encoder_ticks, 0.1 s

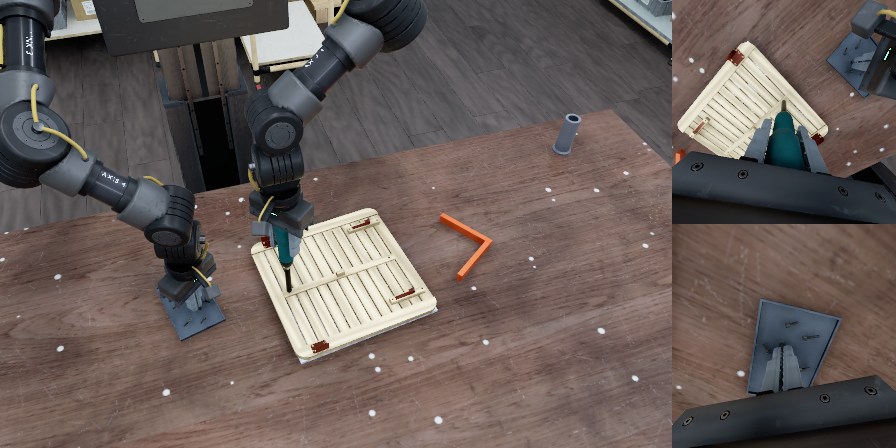R joints 73 10 -125 81 -53 -10 -57, 457 -137 15, -4 -3 -100, 63 -77 0, 2. L joints 95 1 -126 91 -55 4 -52, 495 54 174, 0 0 -100, -78 -63 0, 34. Torso joints 854. Base. Camera 1189 -86 1007, -63 22 -74, 32 95 1
2874,2165,630,2970,1444,1934,1401,2,3123,2060,620,3083,1425,2093,1461,34,854,0,0,2048

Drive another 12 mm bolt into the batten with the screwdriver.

2878,2168,632,2978,1441,1934,1404,3,3122,2059,619,3079,1426,2095,1459,0,854,0,0,2048
